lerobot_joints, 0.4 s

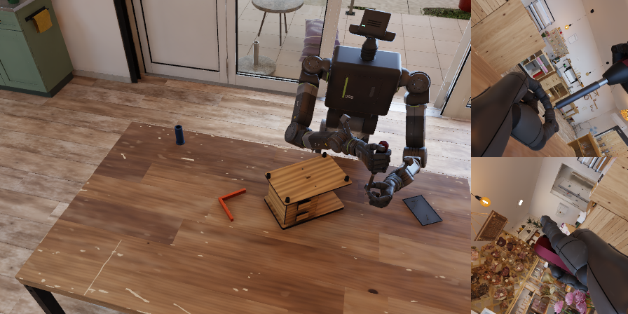R joints 60 2 -34 82 50 -20 86, 617 112 1242, 6 96 28, 99 -9 10, 0, tips 67 96 77, 21 34 81, 5 28 68, -11 27 63, -27 37 72. L joints 30 13 -19 94 55 -19 66, 617 53 1043, 34 -92 17, -94 -35 -1, 0, tips 19 -41 105, 20 -53 106, 6 -45 63, -10 -43 56, -22 -42 51. Torso joints 283. Base. Camera 1603 -136 2065, -70 -20 -69, -27 96 -1
{"right_j1.pos": 59.9, "right_j2.pos": 2.4, "right_j3.pos": -34.4, "right_j4.pos": 81.6, "right_j5.pos": 49.7, "right_j6.pos": -20.3, "right_j7.pos": 85.6, "right_grip.pos": 0, "right_thumb_x.pos": 67.1, "right_thumb_y.pos": 95.8, "right_thumb_z.pos": 77.2, "right_index_x.pos": 20.7, "right_index_y.pos": 33.5, "right_index_z.pos": 81.3, "right_middle_x.pos": 5.0, "right_middle_y.pos": 27.8, "right_middle_z.pos": 67.7, "right_ring_x.pos": -11.4, "right_ring_y.pos": 26.7, "right_ring_z.pos": 62.7, "right_little_x.pos": -27.1, "right_little_y.pos": 37.5, "right_little_z.pos": 71.7, "left_j1.pos": 29.8, "left_j2.pos": 13.1, "left_j3.pos": -19.3, "left_j4.pos": 94.0, "left_j5.pos": 54.9, "left_j6.pos": -19.4, "left_j7.pos": 65.9, "left_grip.pos": 0, "left_thumb_x.pos": 19.5, "left_thumb_y.pos": -41.2, "left_thumb_z.pos": 104.9, "left_index_x.pos": 19.8, "left_index_y.pos": -53.5, "left_index_z.pos": 106.3, "left_middle_x.pos": 6.1, "left_middle_y.pos": -45.1, "left_middle_z.pos": 63.1, "left_ring_x.pos": -10.2, "left_ring_y.pos": -43.2, "left_ring_z.pos": 56.0, "left_little_x.pos": -21.8, "left_little_y.pos": -41.7, "left_little_z.pos": 50.6, "t1.pos": 283.1, "forward.pos": 0.0, "left.pos": 0.0, "turn_left.pos": 0.0}

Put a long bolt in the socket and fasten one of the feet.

{"right_j1.pos": 60.1, "right_j2.pos": 2.5, "right_j3.pos": -34.4, "right_j4.pos": 81.7, "right_j5.pos": 49.6, "right_j6.pos": -20.7, "right_j7.pos": 85.6, "right_grip.pos": 0, "right_thumb_x.pos": 64.4, "right_thumb_y.pos": 95.2, "right_thumb_z.pos": 80.3, "right_index_x.pos": 21.0, "right_index_y.pos": 33.0, "right_index_z.pos": 75.4, "right_middle_x.pos": 5.5, "right_middle_y.pos": 29.6, "right_middle_z.pos": 61.2, "right_ring_x.pos": -11.6, "right_ring_y.pos": 28.7, "right_ring_z.pos": 57.2, "right_little_x.pos": -27.2, "right_little_y.pos": 38.2, "right_little_z.pos": 69.1, "left_j1.pos": 30.1, "left_j2.pos": 12.1, "left_j3.pos": -18.3, "left_j4.pos": 94.6, "left_j5.pos": 53.2, "left_j6.pos": -21.0, "left_j7.pos": 66.9, "left_grip.pos": 0, "left_thumb_x.pos": 20.8, "left_thumb_y.pos": -52.1, "left_thumb_z.pos": 98.2, "left_index_x.pos": 21.2, "left_index_y.pos": -42.4, "left_index_z.pos": 99.0, "left_middle_x.pos": 6.1, "left_middle_y.pos": -44.4, "left_middle_z.pos": 63.3, "left_ring_x.pos": -10.3, "left_ring_y.pos": -43.5, "left_ring_z.pos": 56.0, "left_little_x.pos": -21.1, "left_little_y.pos": -40.9, "left_little_z.pos": 51.1, "t1.pos": 283.2, "forward.pos": 0.0, "left.pos": -0.2, "turn_left.pos": 0.0}
